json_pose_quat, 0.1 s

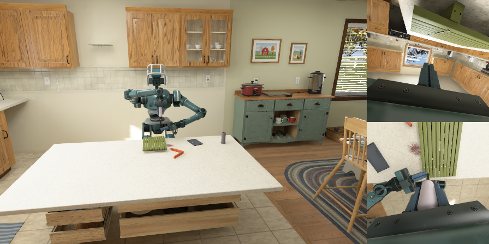R 439 12 1040, 0 1 -100, 17 -99 -1, 33. L 436 23 883, 25 -96 -13, 97 26 0, 2. Base. Camera 2499 -85 1568, -95 14 -29, 15 99 0
{"right": {"position": [0.439, 0.012, 1.040], "rotation": [0.003, -0.996, -0.086, -0.002], "gripper": 0.033}, "left": {"position": [0.436, 0.023, 0.883], "rotation": [0.522, 0.458, 0.597, -0.403], "gripper": 0.002}, "base": [0.000, 0.000, 0.000]}

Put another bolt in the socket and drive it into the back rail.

{"right": {"position": [0.439, 0.012, 1.037], "rotation": [0.000, -0.996, -0.086, 0.000], "gripper": 0.001}, "left": {"position": [0.437, 0.023, 0.886], "rotation": [0.526, 0.456, 0.593, -0.405], "gripper": 0.000}}
